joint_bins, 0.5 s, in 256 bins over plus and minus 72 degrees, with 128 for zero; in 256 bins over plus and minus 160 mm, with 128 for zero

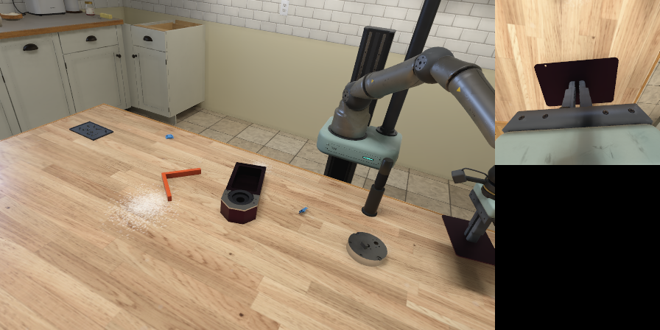R joints -41 52 -9 59 7 70 112, 579 401 117, 0 0 -100, -98 -19 0, 7. Torso joints 430. Base. Camera 1336 132 617, -77 -35 -53, -46 89 8

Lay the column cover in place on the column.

128 128 128 128 128 128 128 0 128 128 99 128
